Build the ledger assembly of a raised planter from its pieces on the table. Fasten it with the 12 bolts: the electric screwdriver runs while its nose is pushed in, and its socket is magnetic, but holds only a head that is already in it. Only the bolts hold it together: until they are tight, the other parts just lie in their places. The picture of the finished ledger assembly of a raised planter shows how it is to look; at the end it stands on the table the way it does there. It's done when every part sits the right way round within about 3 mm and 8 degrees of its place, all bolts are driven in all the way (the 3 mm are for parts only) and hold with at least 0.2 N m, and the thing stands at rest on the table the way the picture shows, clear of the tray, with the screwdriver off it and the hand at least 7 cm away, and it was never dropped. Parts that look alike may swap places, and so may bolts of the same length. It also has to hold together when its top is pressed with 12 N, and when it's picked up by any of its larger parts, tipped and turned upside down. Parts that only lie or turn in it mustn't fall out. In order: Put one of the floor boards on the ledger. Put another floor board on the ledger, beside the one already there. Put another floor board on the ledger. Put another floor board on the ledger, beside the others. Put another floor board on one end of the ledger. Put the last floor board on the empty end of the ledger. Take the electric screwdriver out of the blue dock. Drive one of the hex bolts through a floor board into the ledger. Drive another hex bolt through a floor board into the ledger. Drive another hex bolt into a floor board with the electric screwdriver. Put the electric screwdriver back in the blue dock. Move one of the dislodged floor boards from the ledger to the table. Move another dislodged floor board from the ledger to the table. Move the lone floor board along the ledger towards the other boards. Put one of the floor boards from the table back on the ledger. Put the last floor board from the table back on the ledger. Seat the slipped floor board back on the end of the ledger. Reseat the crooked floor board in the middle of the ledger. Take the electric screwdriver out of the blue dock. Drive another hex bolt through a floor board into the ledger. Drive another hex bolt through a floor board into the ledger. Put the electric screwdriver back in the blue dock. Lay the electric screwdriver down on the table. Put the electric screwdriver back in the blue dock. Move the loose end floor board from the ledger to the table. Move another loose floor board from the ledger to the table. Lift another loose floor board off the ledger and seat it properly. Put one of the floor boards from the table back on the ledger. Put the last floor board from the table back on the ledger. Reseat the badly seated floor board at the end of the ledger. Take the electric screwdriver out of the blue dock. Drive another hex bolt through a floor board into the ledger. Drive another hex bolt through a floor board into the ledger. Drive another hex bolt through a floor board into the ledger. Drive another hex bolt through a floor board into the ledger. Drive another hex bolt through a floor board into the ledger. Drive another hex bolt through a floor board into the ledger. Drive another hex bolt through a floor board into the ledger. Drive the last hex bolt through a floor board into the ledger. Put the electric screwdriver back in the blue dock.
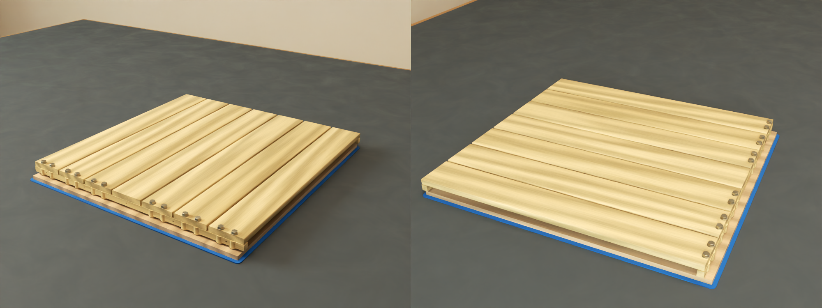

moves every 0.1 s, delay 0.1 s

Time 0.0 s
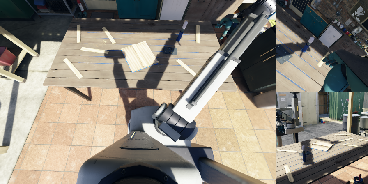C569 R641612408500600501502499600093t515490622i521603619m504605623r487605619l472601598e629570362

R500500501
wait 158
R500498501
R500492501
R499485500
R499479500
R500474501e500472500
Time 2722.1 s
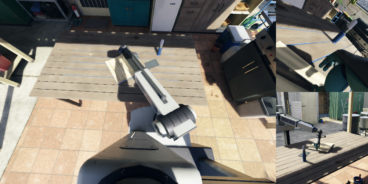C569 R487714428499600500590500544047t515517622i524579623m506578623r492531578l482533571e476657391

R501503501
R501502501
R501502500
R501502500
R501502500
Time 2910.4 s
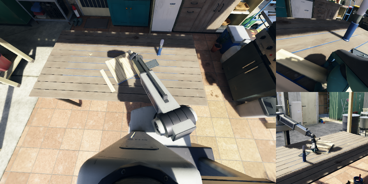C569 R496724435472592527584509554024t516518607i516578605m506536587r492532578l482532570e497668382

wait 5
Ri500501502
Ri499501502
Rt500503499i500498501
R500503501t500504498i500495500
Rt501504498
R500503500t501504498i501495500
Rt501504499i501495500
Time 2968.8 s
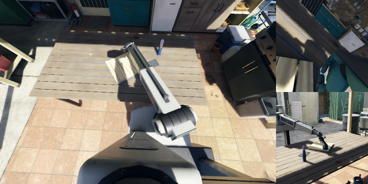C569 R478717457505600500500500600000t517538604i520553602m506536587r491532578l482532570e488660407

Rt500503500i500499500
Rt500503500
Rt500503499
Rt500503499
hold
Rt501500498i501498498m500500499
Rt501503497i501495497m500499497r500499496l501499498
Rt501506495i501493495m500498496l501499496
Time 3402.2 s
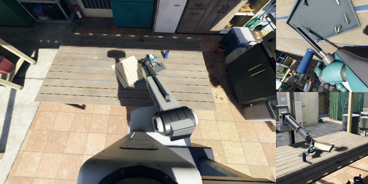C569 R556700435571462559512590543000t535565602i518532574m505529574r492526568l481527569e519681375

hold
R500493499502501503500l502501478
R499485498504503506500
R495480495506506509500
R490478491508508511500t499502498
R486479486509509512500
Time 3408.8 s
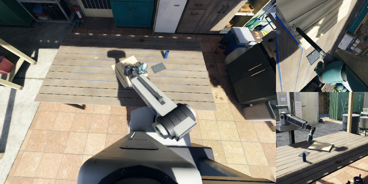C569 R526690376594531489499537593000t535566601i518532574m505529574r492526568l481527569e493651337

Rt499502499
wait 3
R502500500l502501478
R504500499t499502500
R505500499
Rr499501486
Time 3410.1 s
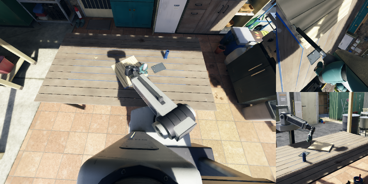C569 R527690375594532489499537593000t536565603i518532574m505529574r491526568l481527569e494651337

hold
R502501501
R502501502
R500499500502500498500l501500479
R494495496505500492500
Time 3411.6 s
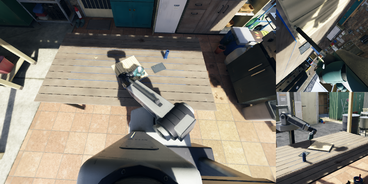C569 R519685370600505493507517598000t535566601i518532574m505529574r492526568l481527569e482662330

R501500501t499502499
hold
hold
hold
hold
hold
hold
Rt499502500
hold
Rl501500479
hold
hold
Rt499502498
hold
hold
Rr499501486
Rt499502499
hold
hold
Rl502501478
hold
hold
Rr500502486
hold
hold
hold
hold
hold
hold
hold
hold
Rl501500479
hold
hold
hold
hold
hold
hold
hold
Rl502501479
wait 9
Rt499503499
hold
hold
hold
Rl501500479
hold
hold
hold
Rt498502499
Rr499502486
hold
hold
hold
hold
hold
hold
Rl502501478
Rt499502498
hold
hold
Rt499502499
Rr500502486
hold
hold
hold
hold
hold
hold
Rl501500479
hold
hold
hold
R501501500
R501502500
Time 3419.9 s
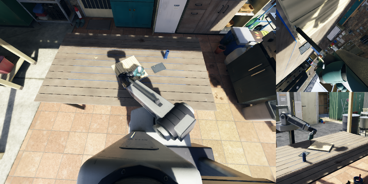C569 R519685370600505493506518598000t535565601i518532574m505529574r492526568l481527569e482662330

hold
hold
R502501500
R502501501l502501478
hold
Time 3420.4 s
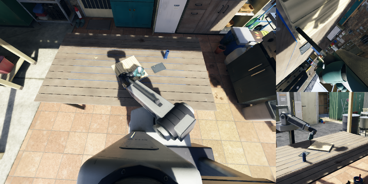C569 R519686370600505492507517598000t535565601i518532574m505529574r492526568l481527569e482663330

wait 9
Rl501500479
hold
hold
hold
hold
hold
Rl502501479
hold
hold
hold
hold
hold
hold
hold
hold
Rt500502499
hold
hold
hold
hold
hold
Rt499502499l501500479
hold
Rr499501486
hold
Rt498503499
hold
hold
hold
Rt499502499
Rr500502486
Rl502501478
hold
hold
hold
hold
hold
hold
hold
R501501500
R502502500
hold
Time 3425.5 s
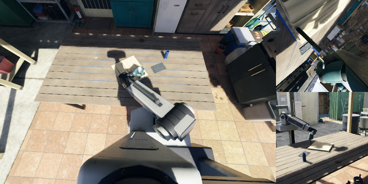C569 R519686369600506492506517598000t535566602i518532574m505529574r492526568l481527569e482663330

R502502500
R502503501
R502503501
R502503501499500499500
Rl501500479
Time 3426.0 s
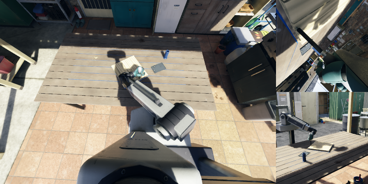C569 R519687370599507492506517598000t535566602i518532574m505529574r492526568l481527569e483663330

hold
R501502501
Rt498501499
Rl502501479
R502502501
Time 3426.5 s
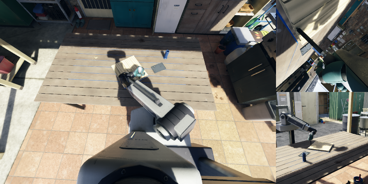C569 R519687370599507492506517598000t535565602i518532574m505529574r492526568l480527569e483663330

hold
R501502500t499502499
hold
hold
hold
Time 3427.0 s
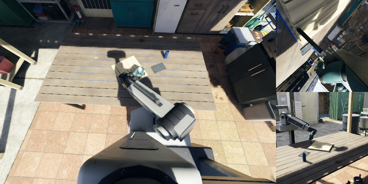C569 R519687370599507492506517598000t535565602i518532574m505529574r492526568l480527569e483663330

R501502501
hold
hold
R501502500
hold
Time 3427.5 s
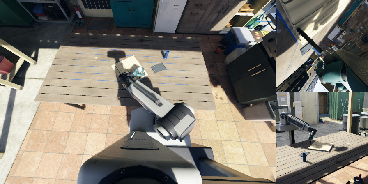C569 R519687370599507492506517598000t535565602i518532574m505529574r492526568l480527569e483663330

R501502501
hold
R502502501
R502502501
hold
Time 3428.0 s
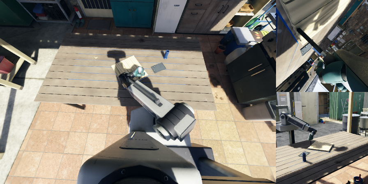C569 R519687370599507492506517598000t535565602i518532574m505529574r492526568l480527569e483664330

R502502500r500502486
hold
R501502501
R501502501
hold
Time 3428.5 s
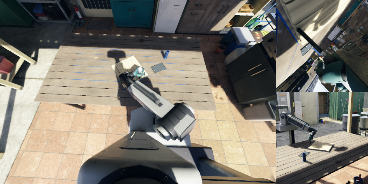C569 R519687370599507492507517598000t535565602i518532574m505529574r492526568l480527569e483664330

R501502501
hold
hold
R502502501
R502503501
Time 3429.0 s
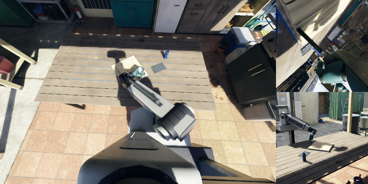C569 R519688370599507492506517598000t535565602i518532574m505529574r492526568l480527569e483664330

hold
hold
Rt500502499
R501502501
hold
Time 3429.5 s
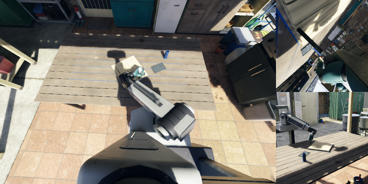C569 R519688370599507492506517598000t536565602i518532574m505529574r492526568l480527569e483664330

R501502500t499502499
R501502500r500501486
R501502500l501500478
R501502500
hold
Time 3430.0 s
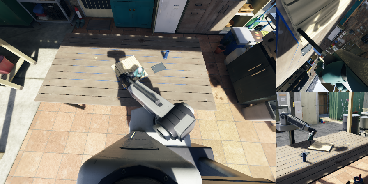C569 R519688370599507492506517598000t536565602i518532574m505529574r492526568l480527569e483664330

hold
Rl502500478
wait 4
Rr500501486
Rt498502499
hold
hold
R501501501
R500499501
R500498501
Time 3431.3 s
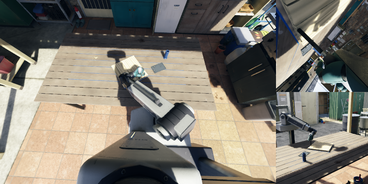C569 R519688370599507492507517598000t535565602i518532574m505529574r492526568l480527569e482664330

R500497501
R500496501l502500477
R500495501
R501494500
R501495501
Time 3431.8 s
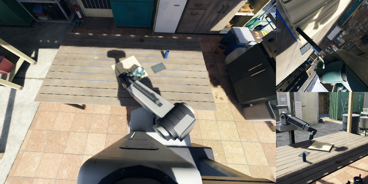C569 R519685369600505492507518598000t535565602i518532574m505529574r492526568l481527569e482663330

R501497501l502501477
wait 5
Rr499501486
Rt499503499
hold
hold
hold
Rl501500478
Rr500501486
hold
Rt499502498
hold
Rl502500477
hold
hold
hold
hold
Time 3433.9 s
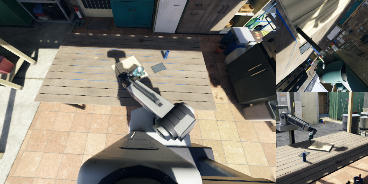C569 R519685369600505492507518598000t535566601i518532574m505529574r492526568l481527569e482662330

hold
hold
hold
hold
hold
hold
hold
Rr500502486
Rl502501478
hold
hold
hold
hold
Rr499502486
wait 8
Rl501500478
R501499501
R504497505501498501500
R510494510503494501500r500502486
R516493517505491501500
R521494523505489501500
R525496530504488500500
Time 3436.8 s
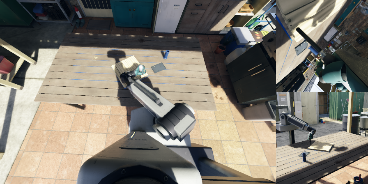C569 R523682375600506502498513599000t535565601i518532574m505529574r492526568l480527569e490661330

R528497535504488500500l502501478
R528498538504487500500
R528499539503487500500
R529499538502487499500
R532499536501487499500
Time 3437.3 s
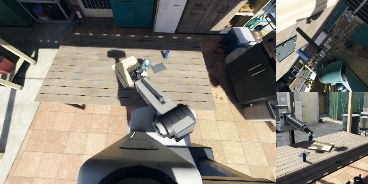C569 R538681395597504523477507597000t535565601i518532574m505529574r492526568l481527569e507662338

R535500534500487499500
R535501534499487500500
R534503534498488500500
R533504534498488499500
R532504535497488499500
